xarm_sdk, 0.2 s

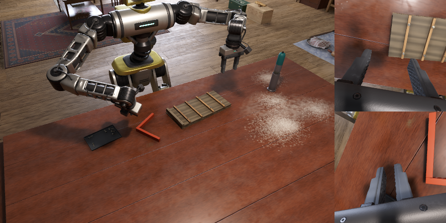R 323 -190 85, -53 15 -84, 67 68 -30, 15. L 360 320 199, 0 0 -100, 0 -100 0, 60. Base. Camera 1241 -427 880, -69 32 -65, 43 90 -1
right.set_servo_cartesian([322.9, -189.6, 85.1, -160.1, -27.3, 125.9])
right.set_gripper_position(116)
left.set_servo_cartesian([359.5, 319.8, 198.7, -179.8, 0.1, 0.0])
left.set_gripper_position(465)
base.move(0.0, 0.0, 0.0)

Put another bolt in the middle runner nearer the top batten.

right.set_servo_cartesian([322.5, -226.8, 78.0, -166.9, -31.6, 148.3])
left.set_servo_cartesian([359.5, 319.8, 198.8, -179.8, 0.0, 0.0])
base.move(-0.2, 0.0, 0.0)
